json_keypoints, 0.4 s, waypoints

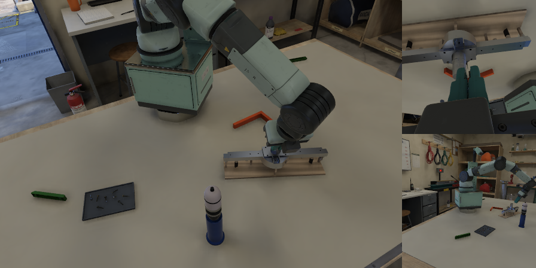R 273 417 158, -43 -19 -88, 41 -91 0, 6. Camera 799 422 670, -68 -28 -68, -32 94 -7
{"arm": {"points": [324.8, 439.7, 263.5, 267.7, 428.6, 157.7, 278.3, 404.8, 157.8]}}

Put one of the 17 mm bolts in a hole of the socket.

{"arm": {"points": [295.6, 490.0, 237.8, 231.1, 459.8, 140.7, 242.1, 443.0, 140.7]}}
